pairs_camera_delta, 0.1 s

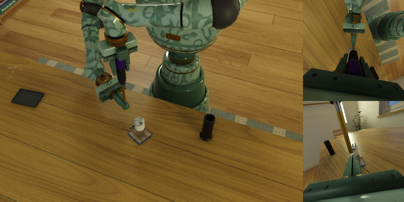R -98 18 1169, 62 68 -40, -78 49 -39, 2. L -102 -105 1025, 1 64 77, 89 -36 29, 35. Base. Camera 989, -1 -65 -76

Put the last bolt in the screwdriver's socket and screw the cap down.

R: position x=+0 y=+0 z=+0 grip=+1 | L: position x=+1 y=+1 z=-1 grip=-10
